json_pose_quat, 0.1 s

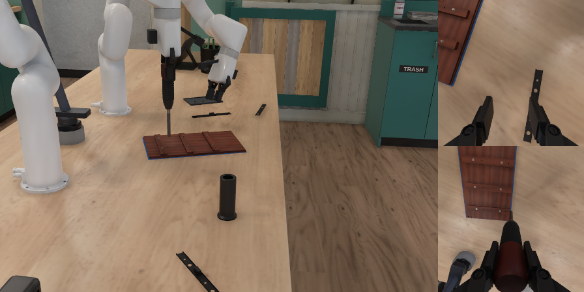R 361 -106 276, 0 0 -100, 41 -91 0, 34. L 459 301 97, -29 -35 -89, -60 79 -11, 50. Camera 629 -1479 593, -8 93 -37, 100 9 2
{"right": {"position": [0.361, -0.106, 0.276], "rotation": [0.002, -0.978, -0.208, 0.001], "gripper": 0.034}, "left": {"position": [0.459, 0.301, 0.097], "rotation": [0.195, 0.300, -0.926, 0.125], "gripper": 0.050}}

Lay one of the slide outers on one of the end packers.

{"right": {"position": [0.384, -0.154, 0.285], "rotation": [0.000, -0.978, -0.207, 0.002], "gripper": 0.000}, "left": {"position": [0.441, 0.321, 0.081], "rotation": [0.075, 0.265, -0.960, 0.053]}}
